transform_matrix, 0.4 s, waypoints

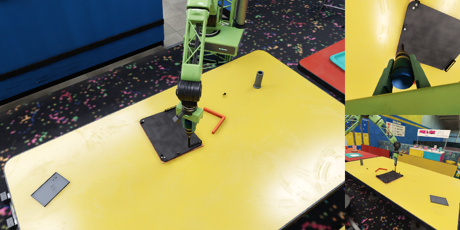R 915 145 916, 0 0 -100, -21 -98 0, 36. Base. Camera 1764 400 1971, -63 -25 -73, -34 94 -3
matrix: 0.978 -0.207 -0.002 0.915 -0.207 -0.978 0.002 0.145 -0.002 -0.002 -1.000 0.916; gripper: 0.036
base: 0.000 0.000 0.000

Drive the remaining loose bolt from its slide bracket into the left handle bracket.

matrix: 0.999 -0.038 -0.002 0.914 -0.038 -0.999 0.005 0.147 -0.002 -0.005 -1.000 0.927; gripper: 0.000
